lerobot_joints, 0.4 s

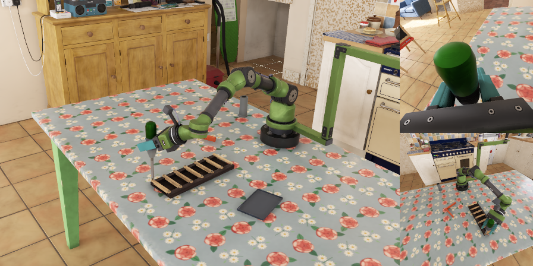R joints -8 60 19 53 -111 90 -100, 652 -5 161, 45 -77 -45, -86 -50 0, 42. Camera 1245 1129 814, -53 -73 -43, -82 58 2
{"j1.pos": -8.1, "j2.pos": 60.4, "j3.pos": 18.9, "j4.pos": 53.2, "j5.pos": -111.1, "j6.pos": 90.4, "j7.pos": -99.6, "grip.pos": 45}

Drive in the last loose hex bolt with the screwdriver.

{"j1.pos": -8.0, "j2.pos": 60.5, "j3.pos": 18.8, "j4.pos": 53.6, "j5.pos": -111.1, "j6.pos": 90.1, "j7.pos": -99.0, "grip.pos": 35}
